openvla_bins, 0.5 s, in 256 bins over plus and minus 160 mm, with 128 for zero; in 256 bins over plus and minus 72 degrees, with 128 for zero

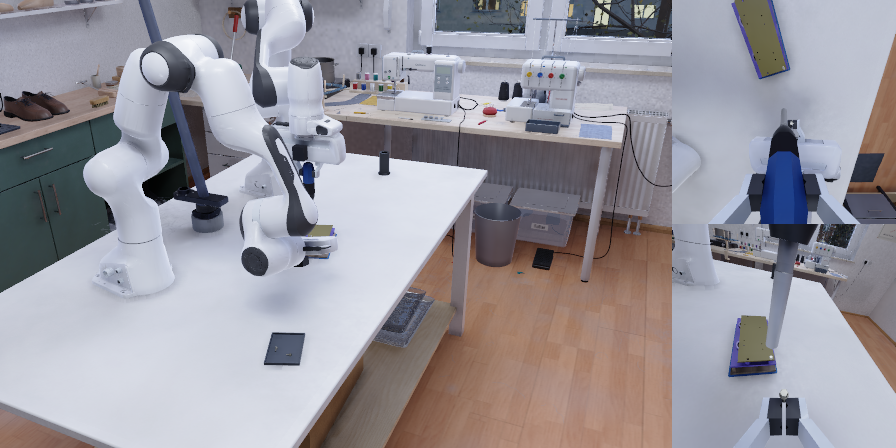R -70 47 1632, 40 -13 91, 91 -4 -40, 3. L -72 -136 1602, 2 91 41, 90 16 -40, 28. Camera 1587, -2 -91 -42

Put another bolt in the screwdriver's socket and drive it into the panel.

128 119 156 146 128 139 18 128 128 128 128 128 128 0
